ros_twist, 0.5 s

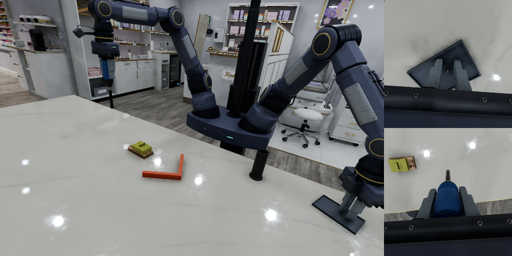R 502 -389 1043, 0 0 -100, -6 -100 0, 37. L 399 510 779, 1 0 -100, 89 46 1, 19. Base. Camera 979 283 1192, -79 -44 -43, -52 85 8

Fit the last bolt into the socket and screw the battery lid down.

right_twist: {linear: {x: -0.001, y: -0.001, z: 0.000}, angular: {x: 0.00, y: 0.00, z: 0.00}}
right_gripper: {position: 0.000}
left_twist: {linear: {x: 0.001, y: 0.000, z: -0.006}, angular: {x: 0.00, y: 0.01, z: 0.01}}
left_gripper: {position: 0.009}
cmd_vel: {linear: {x: 0.000, y: 0.000}, angular: {z: 0.000}}
